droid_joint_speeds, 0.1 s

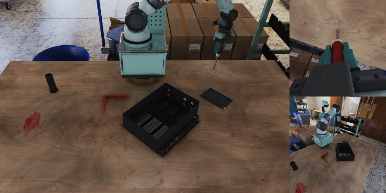R joints -87 45 13 101 -15 37 74, -56 460 149, 0 -2 -100, 57 -82 1, 27. Camera 1176 1 897, -74 1 -67, 1 100 0

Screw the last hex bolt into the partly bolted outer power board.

[-0.16, -0.02, -0.22, 0.00, 0.26, -0.03, -0.13, 1.00]
